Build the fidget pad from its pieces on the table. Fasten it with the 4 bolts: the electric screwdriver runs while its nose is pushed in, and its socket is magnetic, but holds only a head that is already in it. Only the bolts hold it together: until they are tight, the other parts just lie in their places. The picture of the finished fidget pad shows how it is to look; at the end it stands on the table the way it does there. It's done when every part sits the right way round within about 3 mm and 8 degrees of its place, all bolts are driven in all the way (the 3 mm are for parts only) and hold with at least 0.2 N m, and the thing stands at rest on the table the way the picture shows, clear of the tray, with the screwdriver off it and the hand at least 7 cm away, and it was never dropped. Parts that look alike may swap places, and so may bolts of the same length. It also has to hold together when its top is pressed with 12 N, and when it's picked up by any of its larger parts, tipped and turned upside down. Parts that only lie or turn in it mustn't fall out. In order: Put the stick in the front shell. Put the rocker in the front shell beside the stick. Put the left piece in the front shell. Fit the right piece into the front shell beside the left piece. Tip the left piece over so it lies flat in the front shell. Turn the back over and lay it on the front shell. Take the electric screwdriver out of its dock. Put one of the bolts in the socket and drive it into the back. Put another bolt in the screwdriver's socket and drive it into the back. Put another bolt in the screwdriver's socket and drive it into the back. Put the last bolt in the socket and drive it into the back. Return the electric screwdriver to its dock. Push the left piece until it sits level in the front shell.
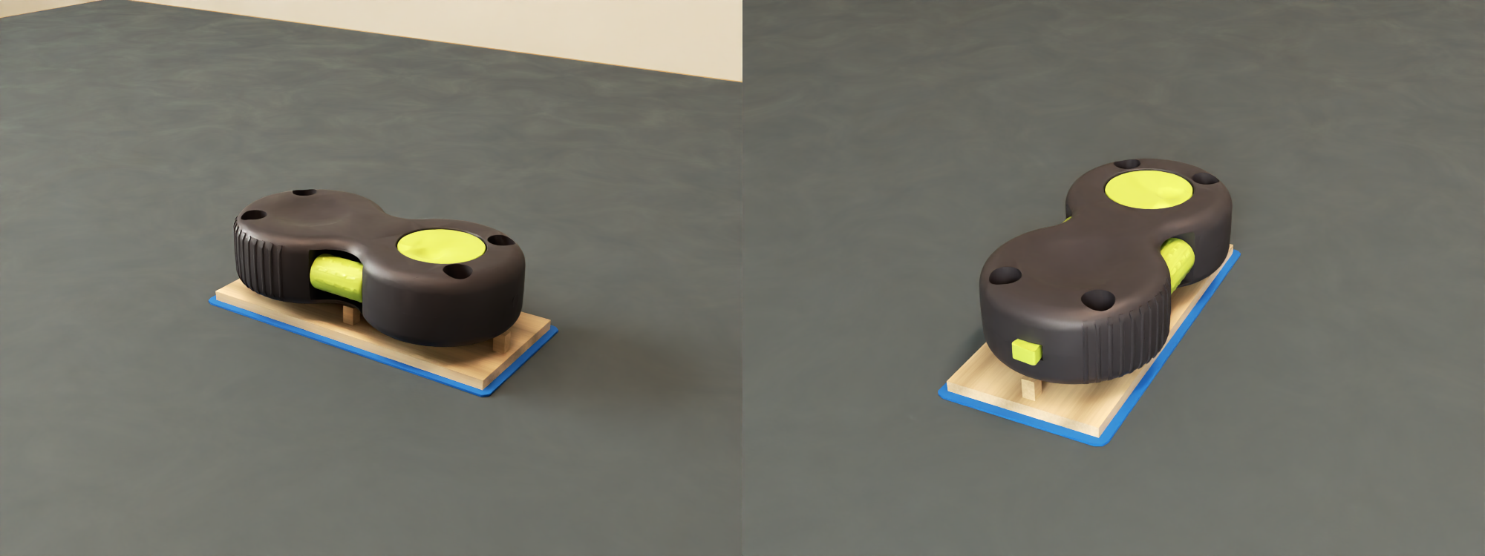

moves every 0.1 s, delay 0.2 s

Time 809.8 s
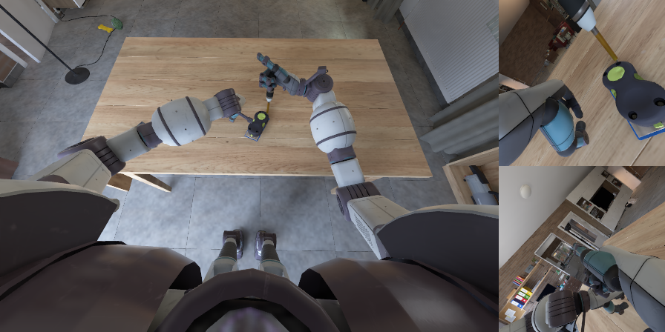C568 R508618378415499447447499585000t585617598i532546578m507543571e593638276 L483673389475597508470500405000t524456633i527427635m508446593e389613300

hold
hold
hold
hold
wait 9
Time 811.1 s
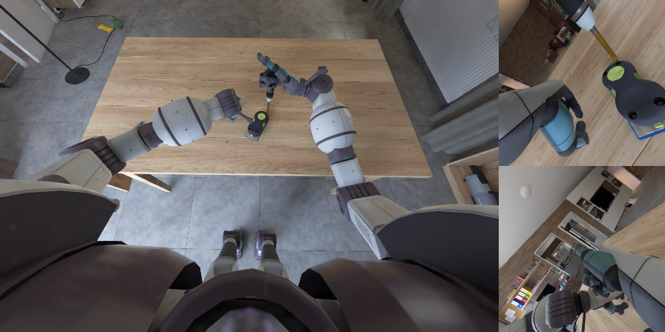C568 R508618378415499447447499585000t585617598i532546578m507543571e593638276 L483674388475596508470500405000t524456633i527427635m508446593e389613300

hold
hold
hold
hold
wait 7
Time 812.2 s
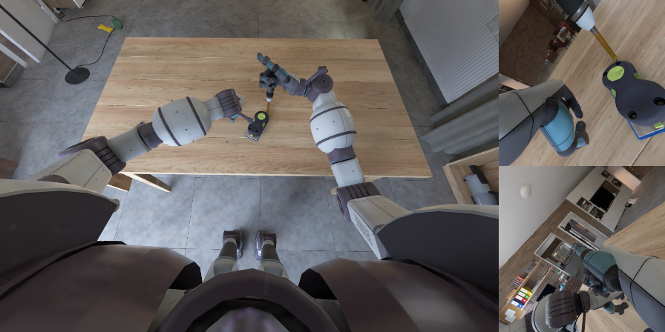C568 R508618378415499447447499585000t585617598i532546578m507543571e593638276 L483674388475596508470500405000t524456633i527427635m508446593e389613300

hold
hold
hold
hold
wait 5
